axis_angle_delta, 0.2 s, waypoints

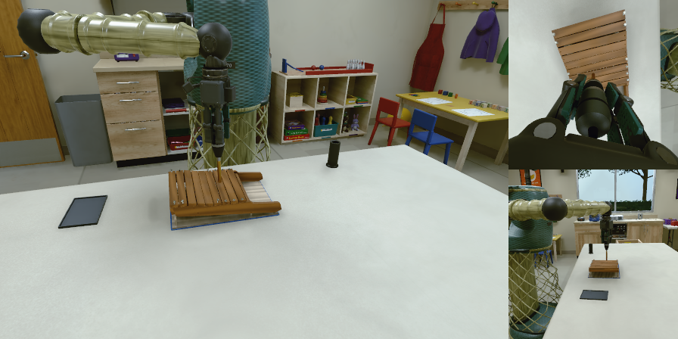R 666 -30 228, 0 0 -100, -94 33 0, 35. Base. Camera 1463 4 517, -89 8 -45, 8 100 2

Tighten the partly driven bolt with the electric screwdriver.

position: -1.2 -0.4 0.3; rotation: 0.00 0.02 1.00 16.2; gripper: 2.5
base: 0.0 0.0 0.0
